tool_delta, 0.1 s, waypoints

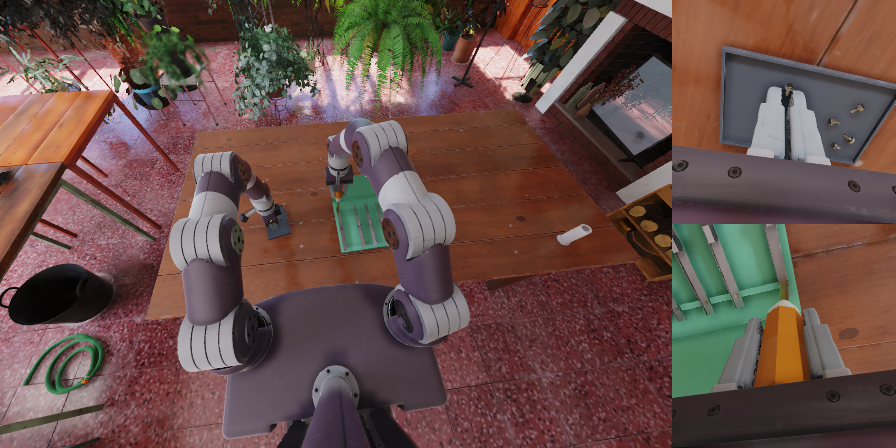R 10 691 538, 0 100 0, -99 0 -12, 35. L -258 818 464, 0 100 0, -37 1 93, 8. Base. Camera 1593, 0 87 50, 100 0 0

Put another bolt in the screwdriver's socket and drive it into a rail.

R500500503500500500490 L500500501500500500501 B500500500
